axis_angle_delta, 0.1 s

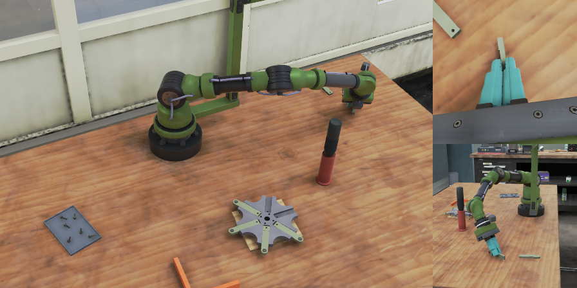R 94 620 25, -49 30 -82, 52 85 1, 5. Camera 1294 -541 1290, -65 35 -68, 45 89 3

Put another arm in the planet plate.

position: 0.9 -1.0 1.5; rotation: 0.58 -0.23 -0.78 0.1; gripper: 0.1
